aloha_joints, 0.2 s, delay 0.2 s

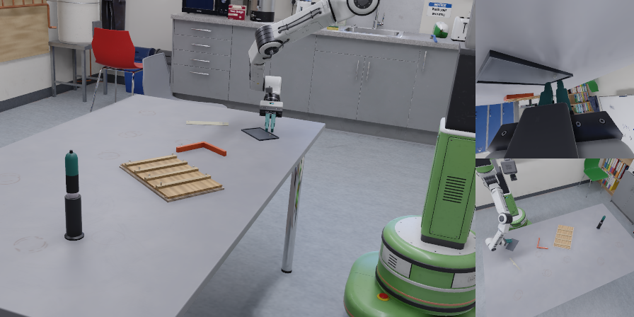R joints -8 64 126 69 -74 -99 -1, 645 -60 34, -21 73 -65, -96 -27 0, 11. Torso joints 541. Base. Camera 59 2062 682, 30 -89 -34, -94 -34 7
[-0.148, 1.125, 2.205, 1.204, -1.297, -1.727, -0.013, 0.12, 0.541, 0.000, 0.000, 0.000]

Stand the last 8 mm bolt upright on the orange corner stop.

[-0.147, 1.114, 2.207, 1.198, -1.292, -1.722, -0.016, 0.12, 0.541, 0.000, 0.000, 0.000]
